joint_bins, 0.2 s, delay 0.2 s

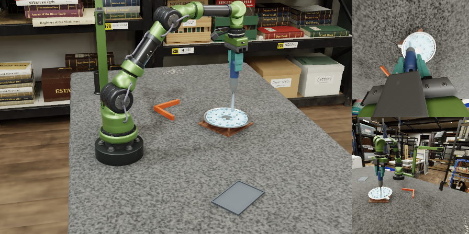R joints -21 35 3 62 -33 97 -18, 482 195 990, 5 0 -100, 21 -98 1, 34. Camera -90 -1337 1534, 19 88 -43, 98 -21 1

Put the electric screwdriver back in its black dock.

125 108 129 161 134 94 148 2
